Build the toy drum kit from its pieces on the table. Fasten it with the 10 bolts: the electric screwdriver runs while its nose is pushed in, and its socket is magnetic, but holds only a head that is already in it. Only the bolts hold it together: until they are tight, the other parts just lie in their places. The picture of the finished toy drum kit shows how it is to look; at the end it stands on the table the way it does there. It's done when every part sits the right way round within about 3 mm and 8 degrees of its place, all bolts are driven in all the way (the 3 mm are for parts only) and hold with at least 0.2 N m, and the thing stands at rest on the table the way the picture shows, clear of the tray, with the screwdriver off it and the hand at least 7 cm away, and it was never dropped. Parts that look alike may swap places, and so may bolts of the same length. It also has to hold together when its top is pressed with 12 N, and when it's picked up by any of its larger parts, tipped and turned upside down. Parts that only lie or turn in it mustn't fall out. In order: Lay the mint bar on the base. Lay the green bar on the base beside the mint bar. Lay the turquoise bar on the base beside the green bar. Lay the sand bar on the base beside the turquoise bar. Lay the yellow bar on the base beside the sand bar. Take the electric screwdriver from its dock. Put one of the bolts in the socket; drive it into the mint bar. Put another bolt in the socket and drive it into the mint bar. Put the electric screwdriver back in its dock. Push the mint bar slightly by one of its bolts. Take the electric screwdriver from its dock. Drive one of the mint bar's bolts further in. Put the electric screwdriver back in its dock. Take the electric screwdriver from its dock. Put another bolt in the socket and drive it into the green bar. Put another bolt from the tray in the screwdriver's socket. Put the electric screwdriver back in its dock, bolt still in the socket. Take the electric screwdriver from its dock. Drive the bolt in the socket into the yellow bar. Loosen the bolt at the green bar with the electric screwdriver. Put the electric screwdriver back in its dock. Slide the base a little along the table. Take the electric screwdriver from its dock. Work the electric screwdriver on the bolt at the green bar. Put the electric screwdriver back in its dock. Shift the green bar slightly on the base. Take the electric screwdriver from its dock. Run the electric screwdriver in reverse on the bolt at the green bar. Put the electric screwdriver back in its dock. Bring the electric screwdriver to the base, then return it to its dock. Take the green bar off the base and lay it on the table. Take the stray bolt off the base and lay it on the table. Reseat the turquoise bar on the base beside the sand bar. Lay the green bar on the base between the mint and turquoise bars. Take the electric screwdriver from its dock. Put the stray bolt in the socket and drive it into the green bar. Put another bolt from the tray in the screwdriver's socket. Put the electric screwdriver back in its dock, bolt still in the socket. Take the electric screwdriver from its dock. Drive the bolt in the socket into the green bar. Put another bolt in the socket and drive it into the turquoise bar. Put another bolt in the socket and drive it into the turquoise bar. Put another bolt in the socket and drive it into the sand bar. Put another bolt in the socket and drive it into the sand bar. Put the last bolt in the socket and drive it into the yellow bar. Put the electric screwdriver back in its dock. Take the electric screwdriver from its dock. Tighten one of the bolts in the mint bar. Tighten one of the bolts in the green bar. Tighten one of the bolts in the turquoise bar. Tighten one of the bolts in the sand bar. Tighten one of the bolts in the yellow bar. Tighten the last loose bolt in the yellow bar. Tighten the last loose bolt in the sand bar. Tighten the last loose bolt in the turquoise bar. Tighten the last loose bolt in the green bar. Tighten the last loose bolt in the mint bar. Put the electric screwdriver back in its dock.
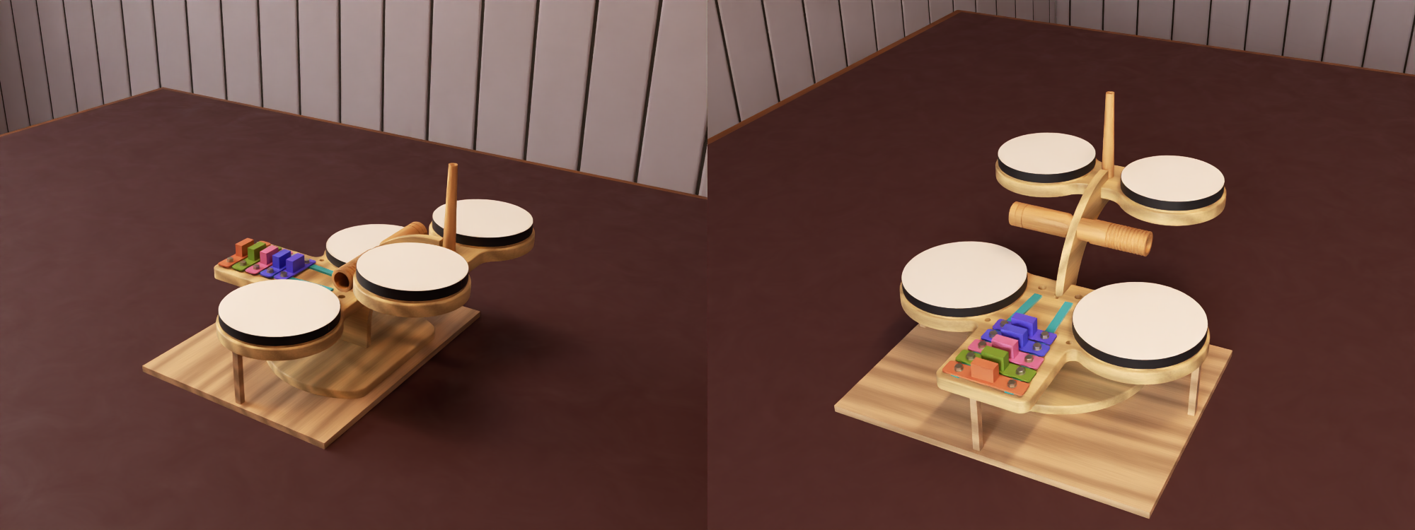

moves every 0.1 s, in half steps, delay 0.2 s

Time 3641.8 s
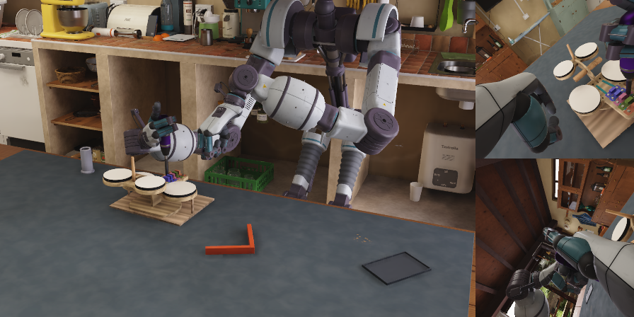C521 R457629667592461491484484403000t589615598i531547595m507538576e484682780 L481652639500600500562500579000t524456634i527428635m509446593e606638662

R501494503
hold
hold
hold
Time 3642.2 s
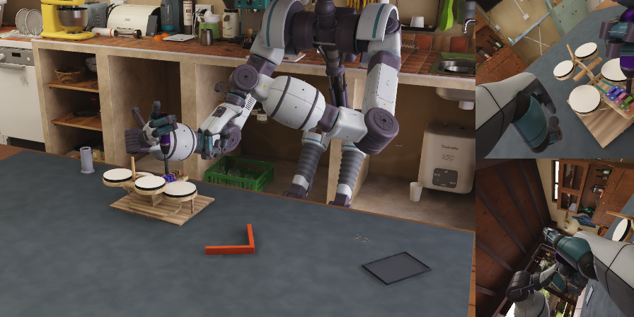C521 R457628667592461492484484403000t589615598i531547595m507538576e484682780 L481652639500600500562500579000t524456634i527428635m509446593e606638662

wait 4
R500494500
R501490503
R505486509
R508484515
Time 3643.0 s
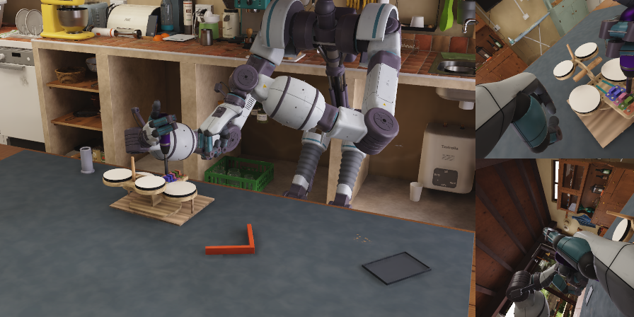C521 R457628667592461492484484403000t589615598i531547595m507538576e484682780 L481652639500600500562500579000t524456634i527428635m509446593e606638662

R508486517
R507490514
R503496508
hold
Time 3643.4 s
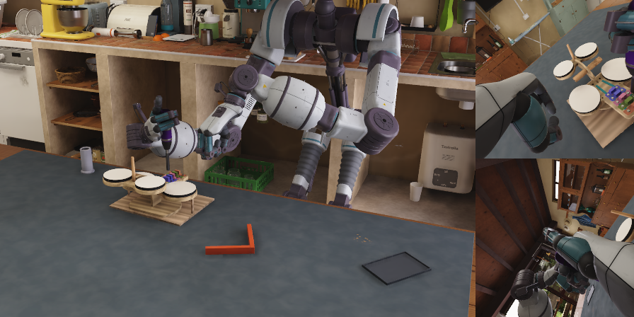C521 R458625670592462491484484403000t589615598i531547595m507538576e485683783 L481652639500600500562500579000t524456634i527428635m509446593e606638662

hold
hold
hold
hold
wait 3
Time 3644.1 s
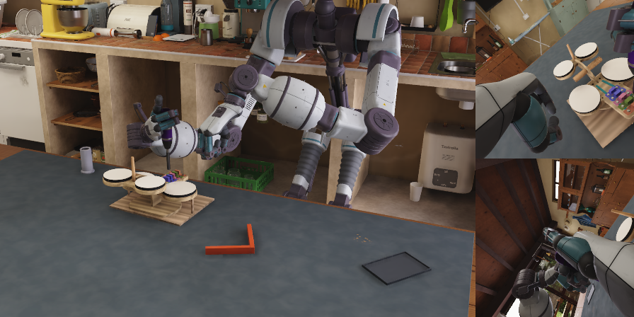C521 R458625670592461492484484403000t589615598i531547595m507538576e485683783 L481652639500600500562500579000t524456634i527428635m509446593e606638662

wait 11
R502502501
R503506499
R503510499
R502514501
R501512503
R499508502
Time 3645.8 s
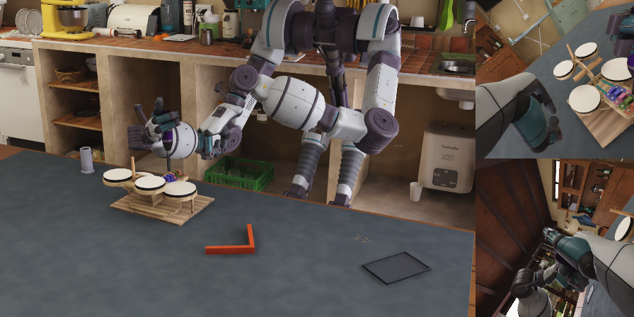C521 R459627670592461491484484403000t589615598i531547595m507538576e485683783 L481652639500600500562500579000t524456634i527428635m509446593e606638662

R500506500
R500512500
R500516500
R500518500
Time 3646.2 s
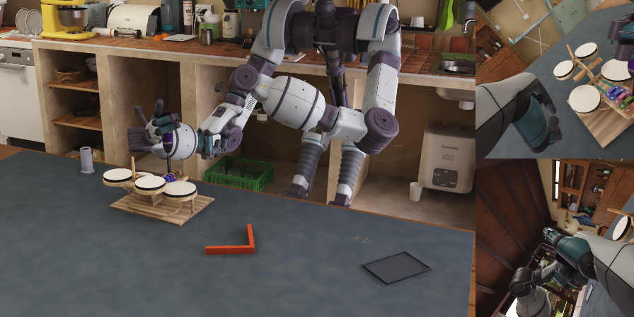C521 R459629671592462492484483403000t589615598i531547596m507538576e486683783 L481652640500600500562500579000t524456634i527428635m509446593e606638662

R501516498
R499514497
hold
R494512499
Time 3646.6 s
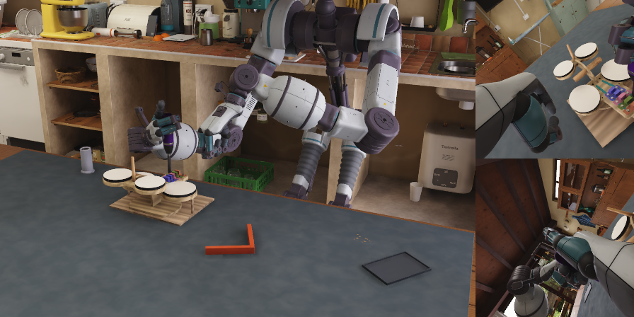C521 R460630671593464492485483403000t589615598i531547596m507538577e486683784 L481652640500600500562500579000t524456634i527428635m509446593e606638662

hold
hold
hold
R492512498
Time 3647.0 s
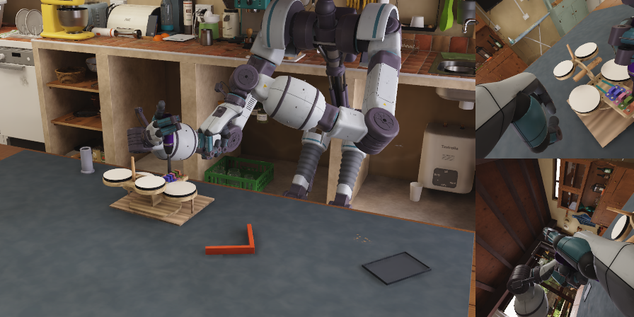C521 R460630671593464493486483403000t589615598i531547596m507538577e485683783 L481652640500600500562500579000t524456634i527428635m509446593e606638662

hold
R496512498
hold
hold
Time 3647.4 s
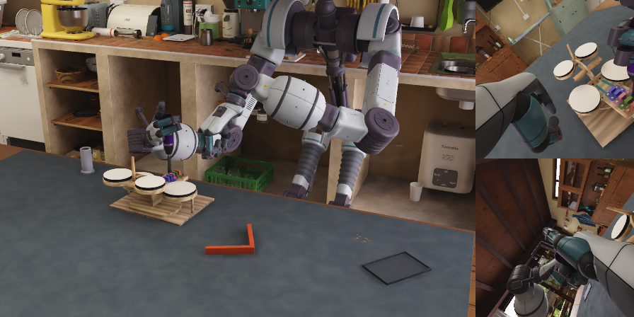C521 R459630671593464492486483402000t589615598i531547596m507538577e485683783 L481652640500600500562500579000t524456634i527428635m509446593e606638662

R498512499
R494512499502500496500
R496510498
hold
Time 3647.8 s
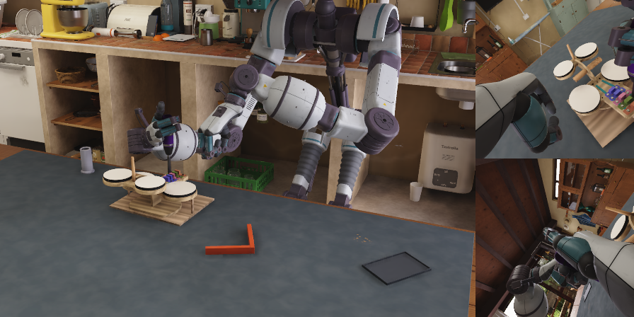C521 R459631671593463492485483403000t589615598i531547596m507538577e485683784 L481652640500600500562500579000t524456634i527428635m509446593e606638662

hold
hold
hold
hold
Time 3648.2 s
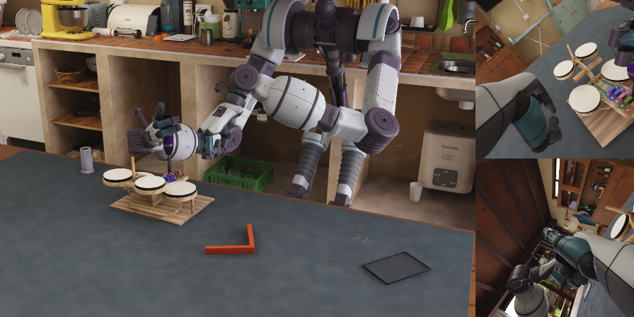C521 R459631671593463493486483402000t589615598i531547596m507538577e485683783 L481652640500600500562500579000t524456634i527428635m509446593e606638662

R496506498
R496500498
R498496499502504496500
R499496497501508498500
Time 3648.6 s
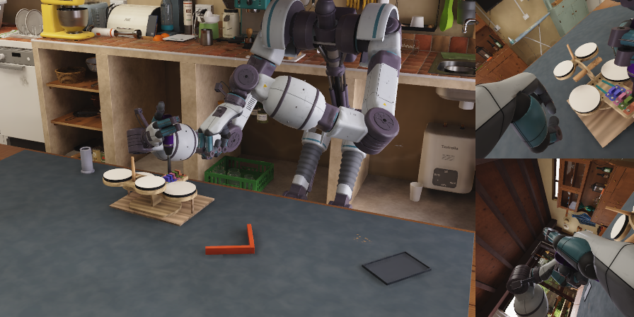C521 R459630671593463492485484402000t589615598i531547596m507538577e485683783 L481652640500600500562500579000t524456634i527428635m509446593e606638662

R498498499501502498500
R498498504501490498500
R499498502500494500500
R499498497500508500500
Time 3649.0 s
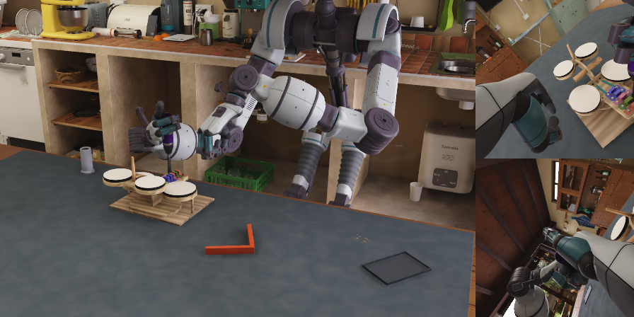C521 R459629671592462493486484402000t589615598i531547595m507538576e485683783 L481652639500600500562500579000t524456634i527428635m509446593e606638662

R501498498500506500500
R502496505500492500500
R500496504502492501500
R498494499501504503500e498500510
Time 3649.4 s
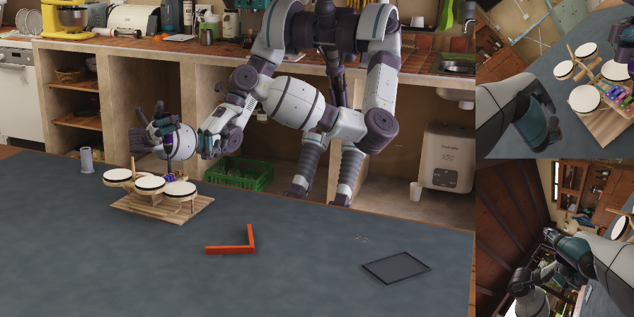C521 R459629671592461493486484402000t589615598i531547595m507538576e486683783 L481652640500600500562500579000t524456634i527428635m509446593e606638662

Ri501500494
R502490501
hold
hold
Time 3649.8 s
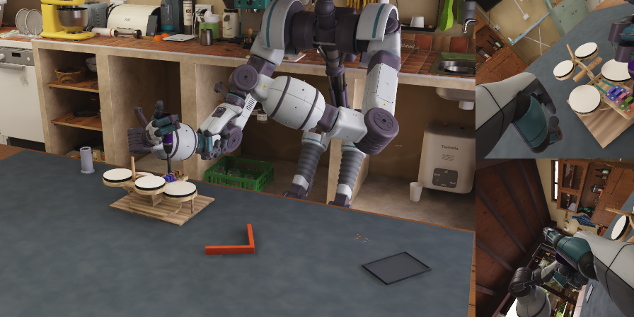C521 R459628671592461491484484403000t589615598i531546595m507538576e486683784 L481652639500600500562500579000t524456634i527428635m509446593e606638662

hold
hold
hold
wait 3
R502498501499498502500
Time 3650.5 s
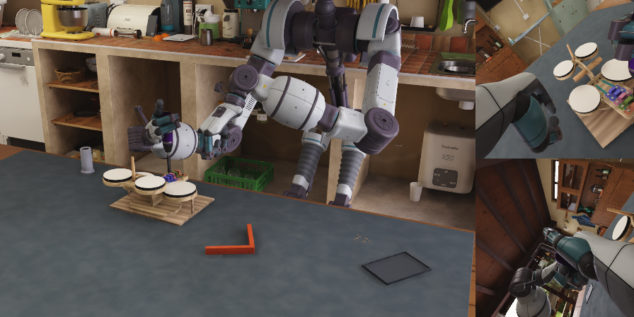C521 R459628670592462491484484403000t589615598i531546595m507538576e485683784 L481652639500600500562500579000t524456634i527428635m509446593e606638662

R501494503
R502488505
R507484510
R509486513
R508488517
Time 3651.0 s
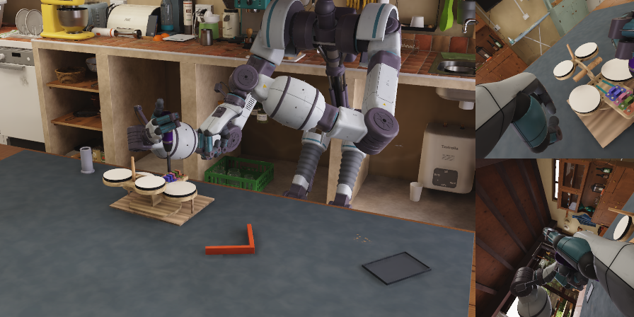C521 R459626671592462492485484402000t589615598i531546595m507538576e485683784 L481652639500600500562500579000t524456634i527428635m509446593e606638662

R505494513
hold
hold
hold
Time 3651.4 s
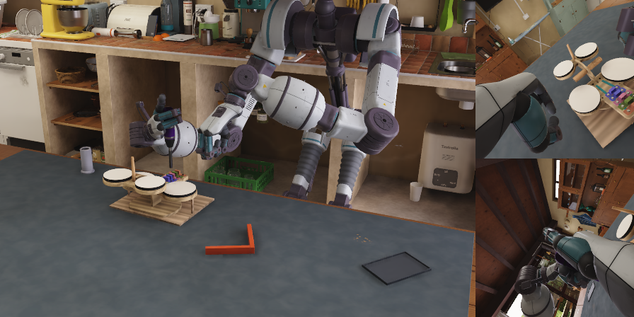C521 R460625674592462492485484402000t589615598i531546595m507538576e486684787 L481652639500600500562500579000t524456634i527428635m509446593e606638662

hold
hold
hold
hold
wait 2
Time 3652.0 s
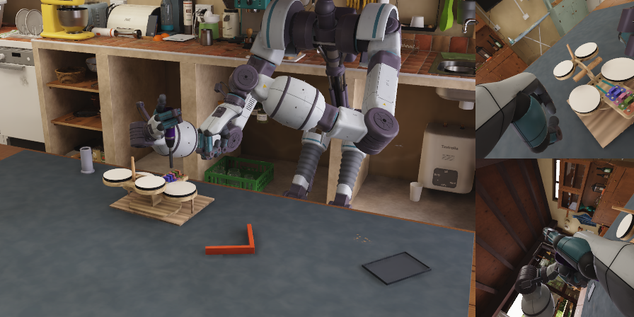C521 R460625674592462492485484402000t589615598i531546595m507538576e486684786 L481652639500600500562500579000t524456634i527428635m509446593e606638662

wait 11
R500502500
R499508502
R501512503
R504512502
R504508502
R502506501
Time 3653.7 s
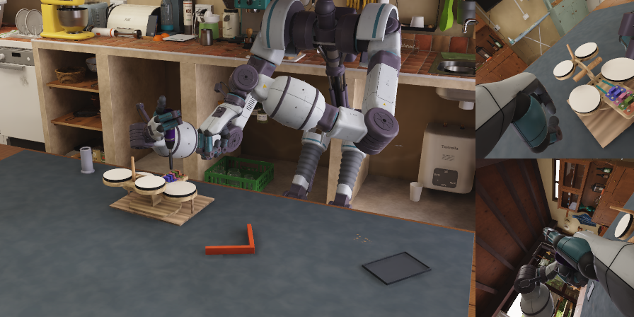C521 R460628674592461492485484402000t589615598i531546595m507538576e486685787 L481652639500600500562500579000t524456634i527428635m509446593e606638662

R500508500
R501512498
R500516500
R500516500
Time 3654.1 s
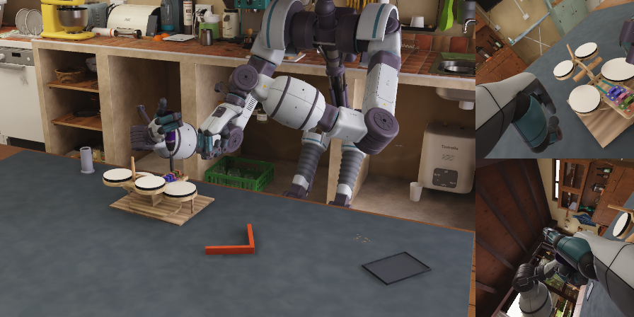C521 R461629674592462492485484403000t589615598i531547595m507538576e487685787 L481652640500600500562500579000t524456634i527428635m509446593e606638662

hold
hold
R496506500
hold
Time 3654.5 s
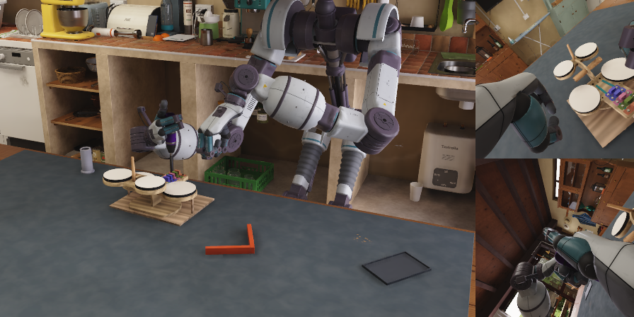C521 R461630674593463493486483402000t589615598i531547595m507538576e487685787 L481652639500600500562500579000t524456634i527428635m509446593e606638662

hold
R496508498
hold
R497508501
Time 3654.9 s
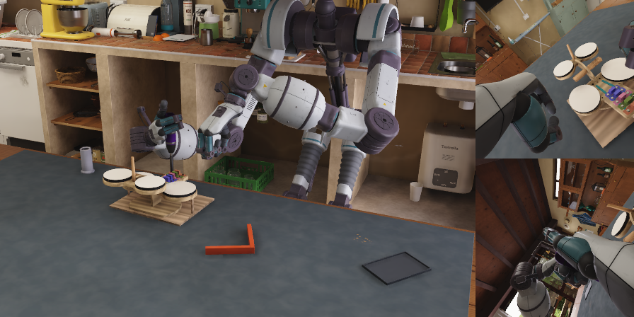C521 R461630674593463492485483403000t589615598i531547595m507538577e487685787 L481652640500600500562500579000t524456634i527428635m509446593e606638662

R497508501
hold
hold
R498508499
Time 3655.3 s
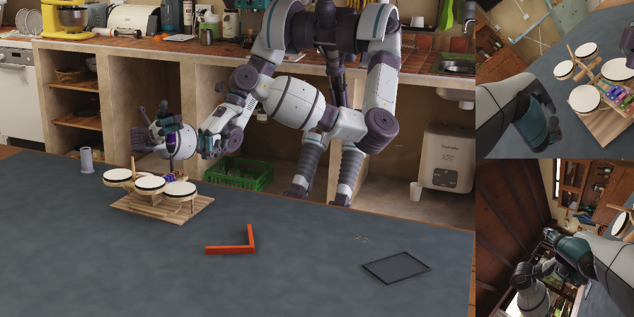C521 R461630674593463493485483403000t589615598i531547595m507538577e487685787 L481652640500600500562500579000t524456634i527428635m509446593e606638662

hold
R496510498
Ri500500494
hold
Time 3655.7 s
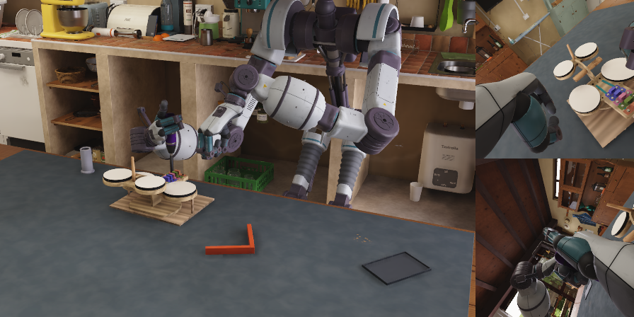C521 R461631674593463493486483402000t589615598i531546595m507538576e487685787 L481652640500600500562500579000t524456634i527428635m509446593e606638662

hold
hold
hold
R496506498
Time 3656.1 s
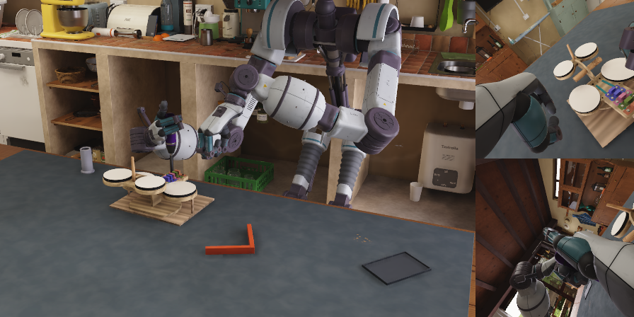C521 R461631674593463493485483403000t589615598i531546595m507538577e487685787 L481652640500600500562500579000t524456634i527428635m509446593e606638662

R496502498
R496496498502502496500
R496496498501506498500
R498498499
R499500502501496498500
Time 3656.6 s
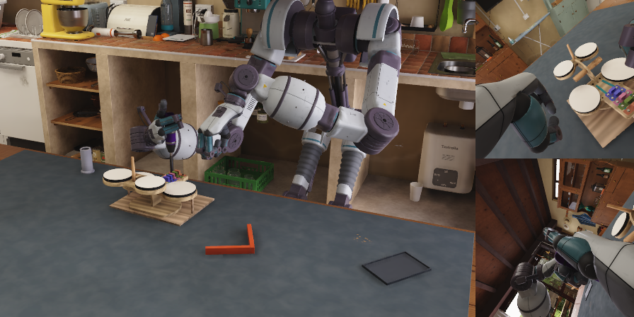C521 R461630674592463491484484403000t589615598i531546595m507538576e487685787 L481652639500600500562500579000t524456634i527428635m509446593e606638662

R499498502501492498500
R498498499500502500500
R499496497502508501500
R501496503501498503500
